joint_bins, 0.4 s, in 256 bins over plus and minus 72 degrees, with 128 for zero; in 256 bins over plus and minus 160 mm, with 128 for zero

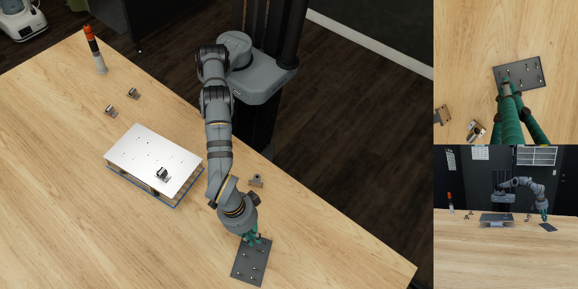R joints -12 -33 64 44 0 77 -127, 527 488 54, -14 33 -93, 62 77 17, 12. Torso joints 660. Base. Camera 864 641 1080, -42 -38 -83, -67 74 0

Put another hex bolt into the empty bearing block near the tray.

125 106 111 158 77 129 156 19 128 128 128 128
